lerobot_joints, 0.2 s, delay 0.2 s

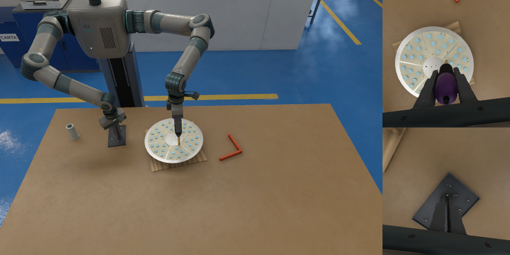R joints 93 -2 -121 87 96 -59 -132, 553 92 16, 0 0 -100, 62 -78 0, 6. L joints 113 50 -124 84 106 -76 -60, 660 431 202, 0 0 -100, 100 5 0, 35. Torso joints 685. Base. Camera 1496 467 1109, -67 2 -74, 3 100 0
{"right_j1.pos": 93.1, "right_j2.pos": -1.9, "right_j3.pos": -121.0, "right_j4.pos": 86.6, "right_j5.pos": 95.7, "right_j6.pos": -59.2, "right_j7.pos": -132.4, "right_grip.pos": 5, "left_j1.pos": 112.7, "left_j2.pos": 50.4, "left_j3.pos": -123.9, "left_j4.pos": 84.1, "left_j5.pos": 105.9, "left_j6.pos": -75.8, "left_j7.pos": -59.8, "left_grip.pos": 28, "t1.pos": 685.1, "forward.pos": 0.0, "left.pos": 0.0, "turn_left.pos": 0.0}

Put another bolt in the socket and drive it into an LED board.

{"right_j1.pos": 92.9, "right_j2.pos": -2.1, "right_j3.pos": -121.1, "right_j4.pos": 86.3, "right_j5.pos": 95.6, "right_j6.pos": -59.2, "right_j7.pos": -132.5, "right_grip.pos": 6, "left_j1.pos": 112.3, "left_j2.pos": 50.3, "left_j3.pos": -124.0, "left_j4.pos": 83.7, "left_j5.pos": 106.0, "left_j6.pos": -75.6, "left_j7.pos": -60.1, "left_grip.pos": 0, "t1.pos": 684.8, "forward.pos": 0.0, "left.pos": 0.1, "turn_left.pos": 0.0}
